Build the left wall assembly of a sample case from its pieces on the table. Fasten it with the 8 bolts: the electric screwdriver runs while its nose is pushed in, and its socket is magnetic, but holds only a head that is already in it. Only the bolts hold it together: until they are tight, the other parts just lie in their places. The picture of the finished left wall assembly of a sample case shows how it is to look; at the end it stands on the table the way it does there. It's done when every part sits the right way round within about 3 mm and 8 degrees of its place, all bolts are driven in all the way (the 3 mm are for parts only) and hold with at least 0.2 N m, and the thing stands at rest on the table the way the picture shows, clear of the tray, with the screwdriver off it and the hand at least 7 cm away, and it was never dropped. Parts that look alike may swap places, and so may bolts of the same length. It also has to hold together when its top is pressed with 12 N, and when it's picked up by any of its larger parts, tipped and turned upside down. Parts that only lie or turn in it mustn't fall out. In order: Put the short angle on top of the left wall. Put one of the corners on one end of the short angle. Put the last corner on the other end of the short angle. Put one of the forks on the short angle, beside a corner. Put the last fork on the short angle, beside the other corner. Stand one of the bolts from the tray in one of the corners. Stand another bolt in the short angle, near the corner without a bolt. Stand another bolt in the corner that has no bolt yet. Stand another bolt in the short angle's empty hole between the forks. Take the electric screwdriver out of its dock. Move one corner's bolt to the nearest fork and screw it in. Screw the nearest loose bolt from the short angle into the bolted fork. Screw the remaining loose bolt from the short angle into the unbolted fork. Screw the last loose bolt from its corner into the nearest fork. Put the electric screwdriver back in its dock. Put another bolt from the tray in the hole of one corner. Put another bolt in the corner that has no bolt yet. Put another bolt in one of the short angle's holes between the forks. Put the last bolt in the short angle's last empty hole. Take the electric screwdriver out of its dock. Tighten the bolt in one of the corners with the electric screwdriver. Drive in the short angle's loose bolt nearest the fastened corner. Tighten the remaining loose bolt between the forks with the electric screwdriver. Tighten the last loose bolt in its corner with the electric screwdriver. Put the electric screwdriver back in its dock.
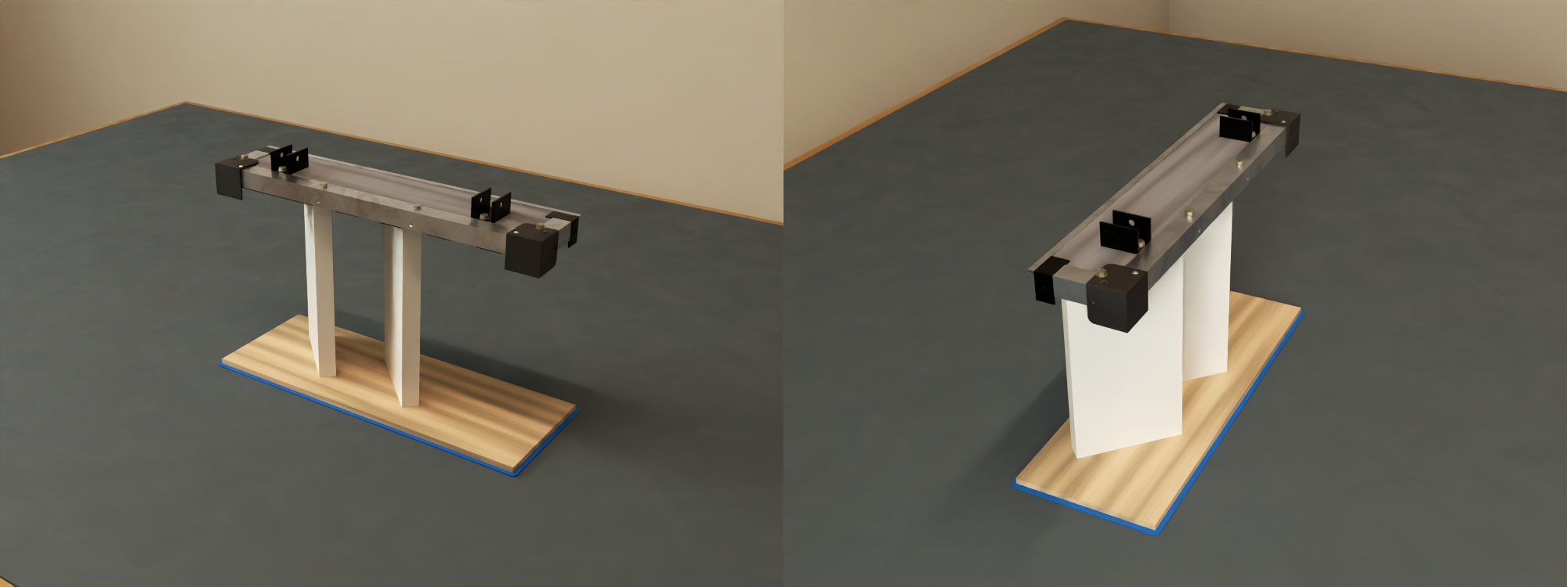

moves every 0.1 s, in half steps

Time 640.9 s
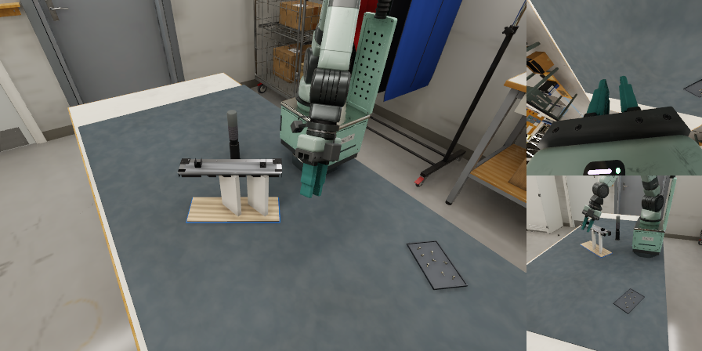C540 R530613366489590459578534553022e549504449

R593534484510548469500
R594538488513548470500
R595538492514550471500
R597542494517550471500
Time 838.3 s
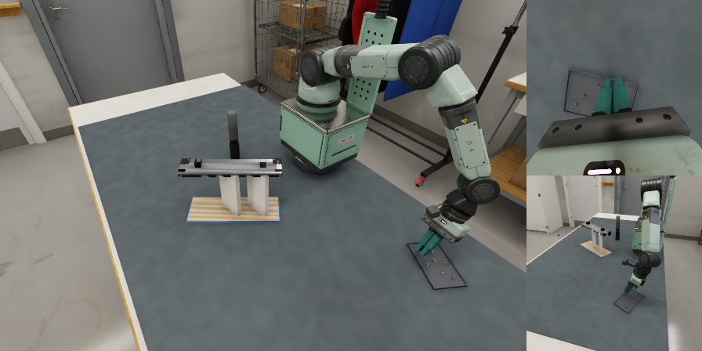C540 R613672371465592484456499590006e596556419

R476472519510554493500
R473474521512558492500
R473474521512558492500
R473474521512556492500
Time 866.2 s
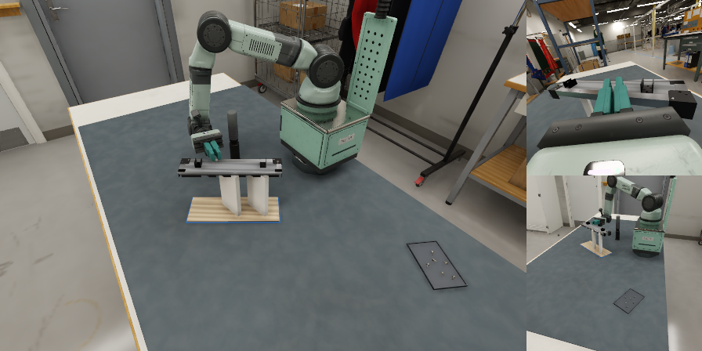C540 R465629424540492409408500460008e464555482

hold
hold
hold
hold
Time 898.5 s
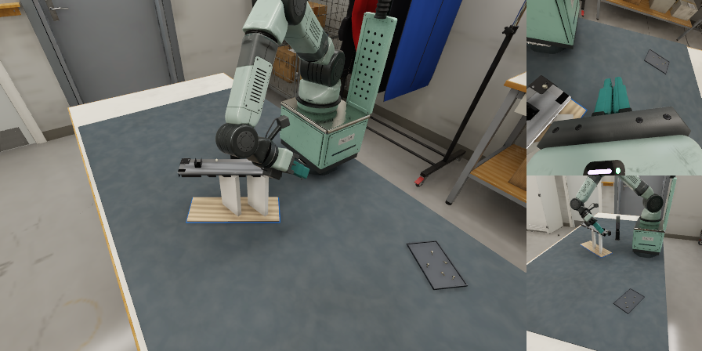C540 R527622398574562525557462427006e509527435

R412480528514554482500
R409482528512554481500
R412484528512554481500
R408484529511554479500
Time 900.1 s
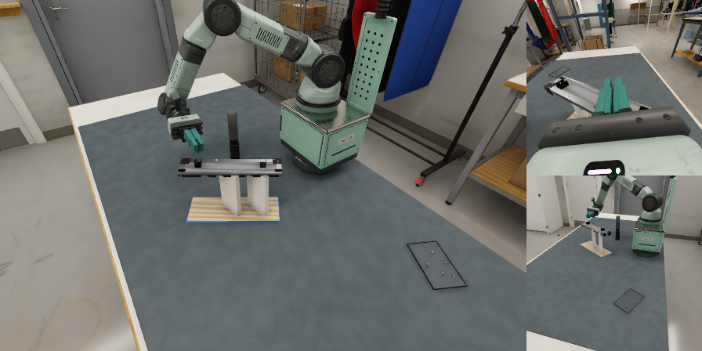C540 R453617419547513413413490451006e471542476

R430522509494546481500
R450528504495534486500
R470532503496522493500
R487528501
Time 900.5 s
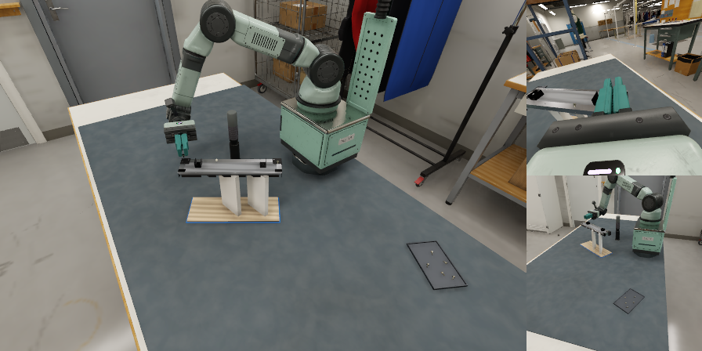C540 R442622420525506403403498475006e467548481

R496522501
R500514500501500499500
R501510499
R501504499500500500500
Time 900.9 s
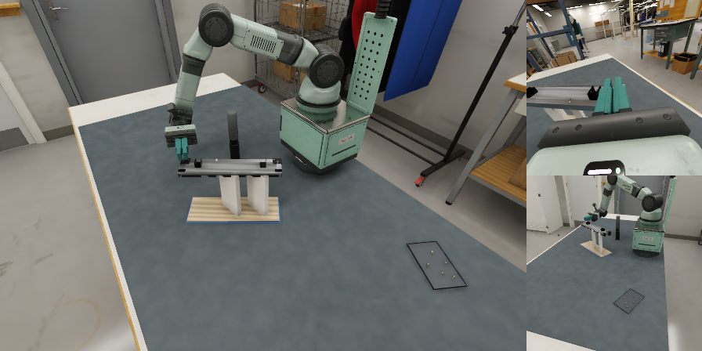C540 R441626420523506403403499477006e466551481

hold
hold
R500500500
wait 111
R501502501
R500504503
R500506503
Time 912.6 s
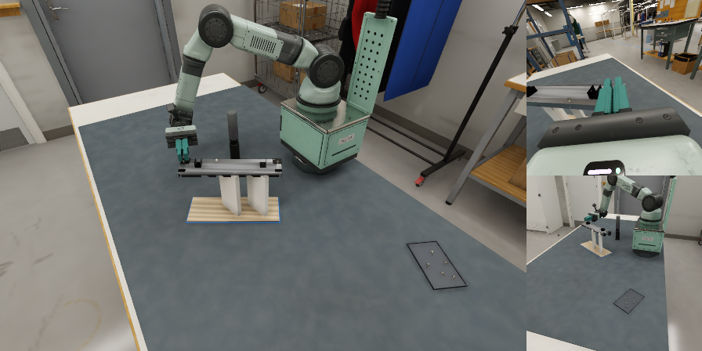C540 R441626420523506403403499477006e466551481

R500504503
R501504501
hold
R500502500
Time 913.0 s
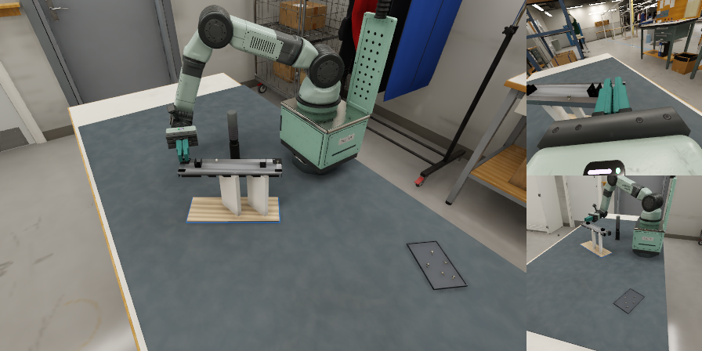C540 R441627420523506403403499477006e466552481

hold
hold
R500502500
hold
hold
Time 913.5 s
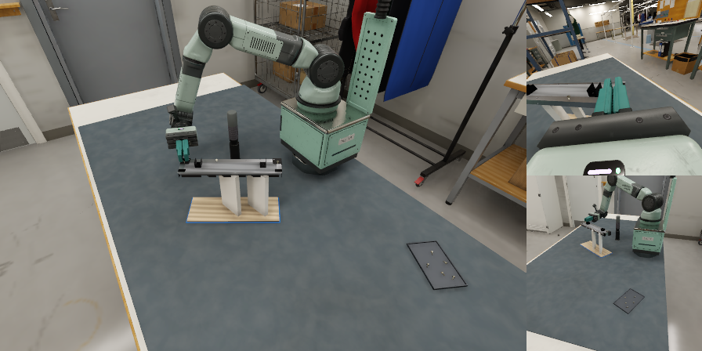C540 R441627421523505403403498477006e466552481

R501502499
hold
hold
R501504501
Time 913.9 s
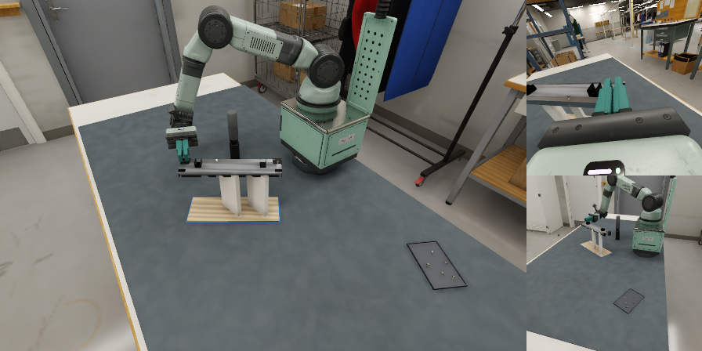C540 R441627420523505403403498477006e466552481

hold
R500504500
R500506500
hold
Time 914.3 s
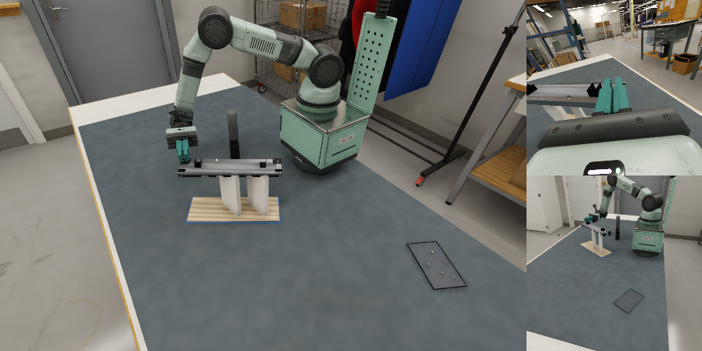C540 R441627421523505403403498476006e466552481

R500500500500500500500
hold
hold
hold
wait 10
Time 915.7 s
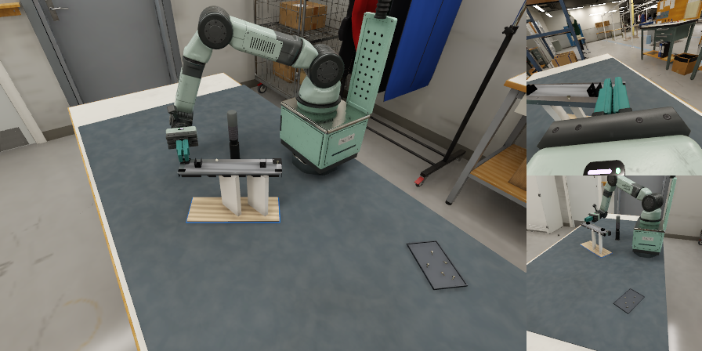C540 R441627421523505403403498476006e466552481

hold
hold
hold
hold
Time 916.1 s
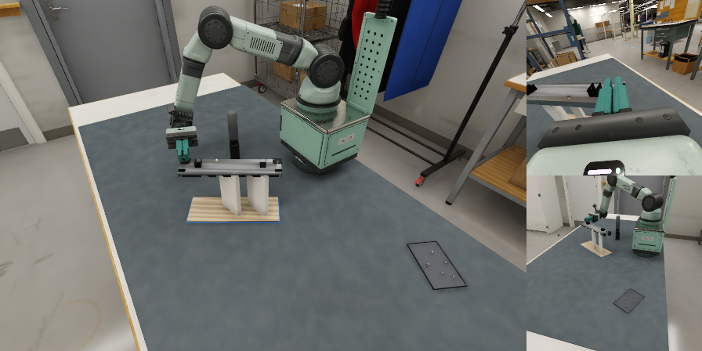C540 R441627421523505403403498476006e466552481

hold
hold
hold
hold
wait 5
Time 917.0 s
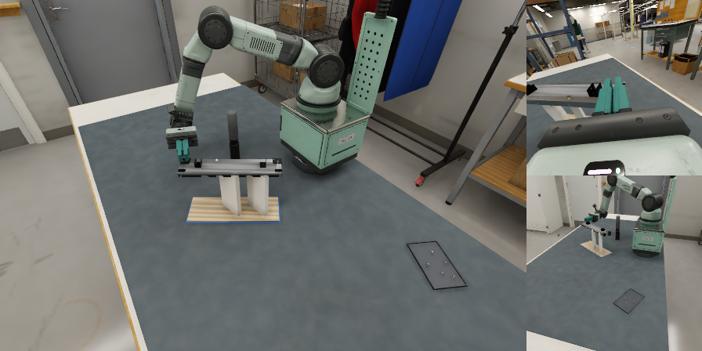C540 R441627421523505403403498476006e466552481

hold
hold
hold
hold
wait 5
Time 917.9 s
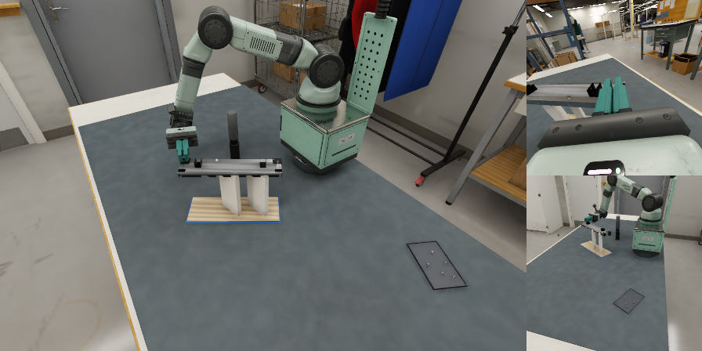C540 R441627420523505403403498476006e466552481

hold
hold
hold
hold
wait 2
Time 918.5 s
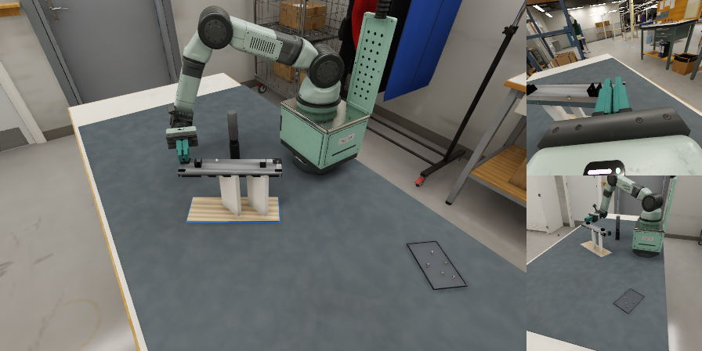C540 R441627420523505403403498476006e466552481

hold
hold
hold
hold
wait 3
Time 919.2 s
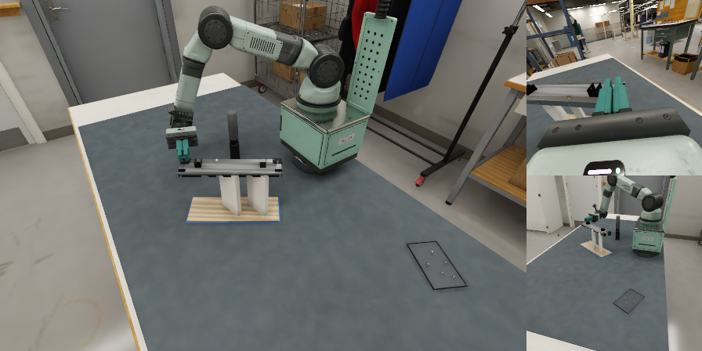C540 R441627420523505403403498476006e466552481

hold
hold
hold
hold
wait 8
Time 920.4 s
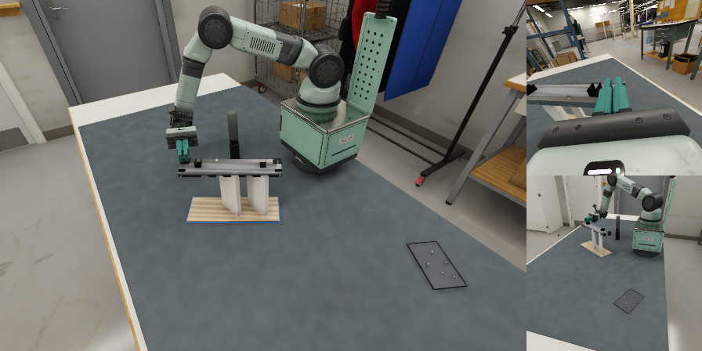C540 R441627420523505403403498476006e466552481

hold
hold
hold
hold
hold
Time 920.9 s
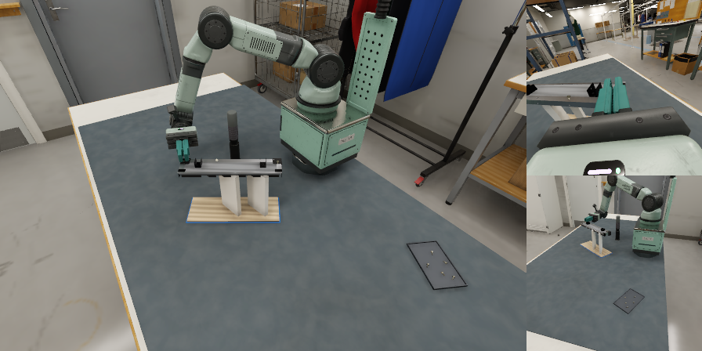C540 R441627420523505403403498476006e466552481

hold
hold
hold
hold
hold
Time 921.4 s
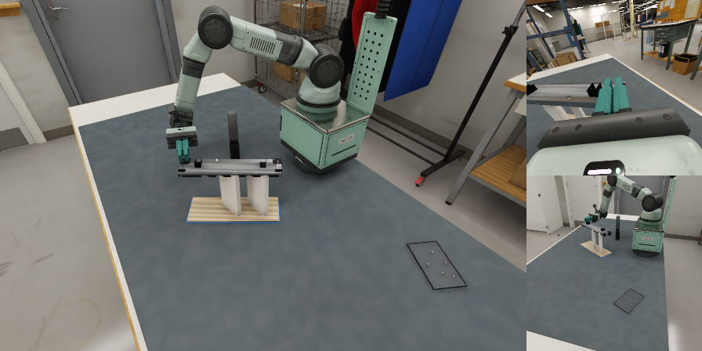C540 R441627420523505403403498476006e466552481

hold
hold
hold
hold
hold
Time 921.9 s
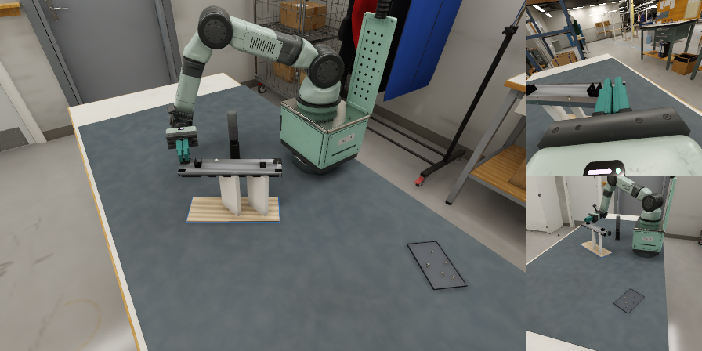C540 R441627420523505403403498476006e466552481

hold
hold
hold
hold
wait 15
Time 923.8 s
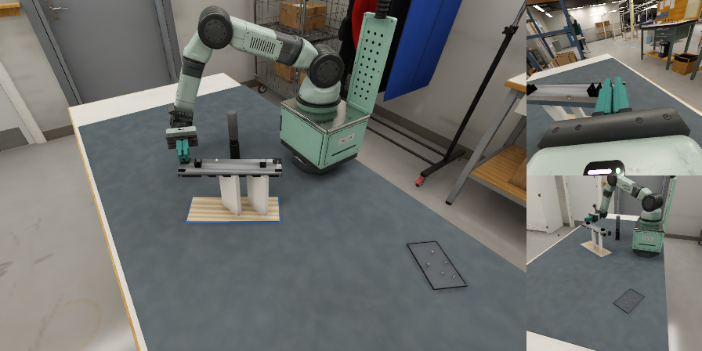C540 R441627420523505403403498476006e466552481

hold
hold
hold
hold
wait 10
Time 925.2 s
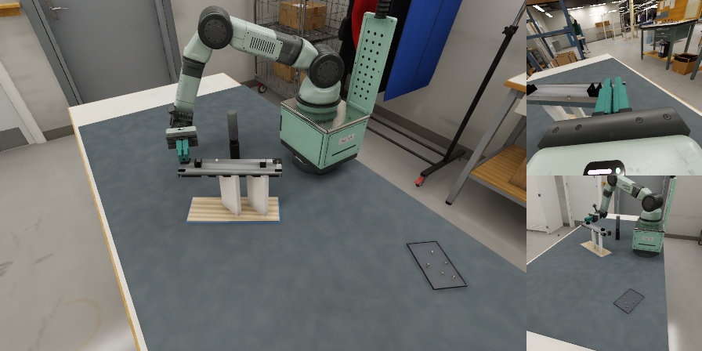C540 R441627420523505403403498476006e466552481

hold
hold
hold
hold
hold
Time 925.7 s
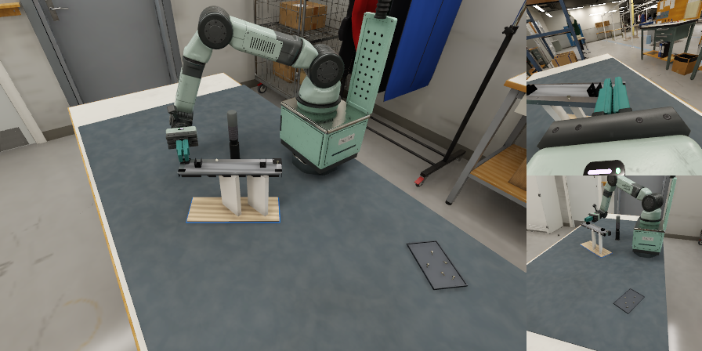C540 R441627420523505403403498476006e466552481

hold
hold
hold
hold
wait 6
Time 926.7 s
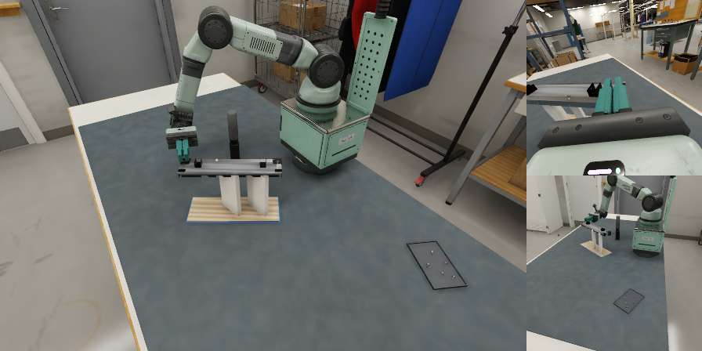C540 R441627420523505403403498476006e466552481

hold
hold
hold
R500500497
